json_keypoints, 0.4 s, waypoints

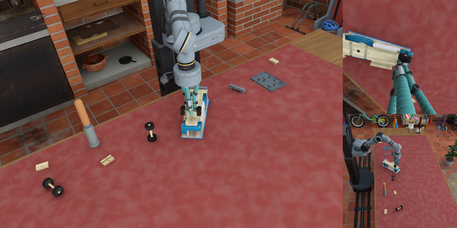R 545 -285 115, 0 0 -100, 94 33 0, 14. Base. Camera 1423 -749 906, -72 31 -63, 48 87 -13
{"arm": {"points": [545.0, -284.6, 235.4, 528.9, -290.7, 115.4, 560.9, -279.5, 115.4]}, "base": [0.0, 0.0, 0.000]}

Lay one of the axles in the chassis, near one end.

{"arm": {"points": [544.9, -284.2, 233.4, 531.3, -289.5, 113.4, 558.4, -280.1, 113.4]}}
